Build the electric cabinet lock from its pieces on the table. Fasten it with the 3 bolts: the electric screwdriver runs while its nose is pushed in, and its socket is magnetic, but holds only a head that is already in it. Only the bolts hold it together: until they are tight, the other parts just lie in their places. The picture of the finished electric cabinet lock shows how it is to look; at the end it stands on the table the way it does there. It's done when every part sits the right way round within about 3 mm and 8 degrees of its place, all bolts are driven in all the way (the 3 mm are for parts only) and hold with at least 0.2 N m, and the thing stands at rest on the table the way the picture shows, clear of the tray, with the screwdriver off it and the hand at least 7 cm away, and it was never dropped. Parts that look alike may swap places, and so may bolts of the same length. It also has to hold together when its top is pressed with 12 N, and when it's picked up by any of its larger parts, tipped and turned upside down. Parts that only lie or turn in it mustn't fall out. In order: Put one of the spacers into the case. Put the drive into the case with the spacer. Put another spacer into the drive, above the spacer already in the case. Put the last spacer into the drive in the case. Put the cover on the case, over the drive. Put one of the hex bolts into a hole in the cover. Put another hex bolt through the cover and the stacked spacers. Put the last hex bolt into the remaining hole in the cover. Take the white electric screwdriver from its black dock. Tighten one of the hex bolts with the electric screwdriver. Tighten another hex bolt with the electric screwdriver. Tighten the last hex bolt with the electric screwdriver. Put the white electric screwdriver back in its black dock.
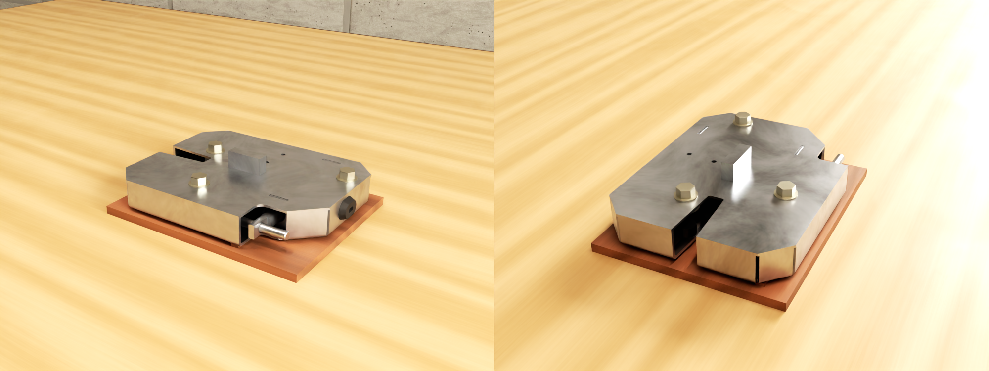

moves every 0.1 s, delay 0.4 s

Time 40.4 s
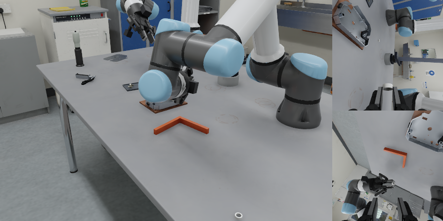C526 R484558524533552421572540556031 L517581474535527590522405520015

R507509483 L477490527516496511500
R504506490499499500496 L477491526516496510500
R501503495 L478492524515496509500
R500501499500500500500 L482494520512496508500
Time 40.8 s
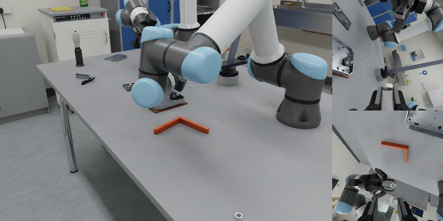C526 R490564514534547419576537553031 L508576486529510595537407499015

L487496514508496505500
R500500500 L492498508505498503500
L497500503
hold
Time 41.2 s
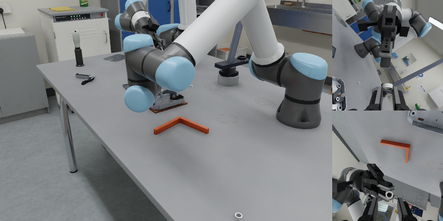C526 R492566510534547419576537553030 L498572496524494597551416482015

hold
hold
L500500500
hold
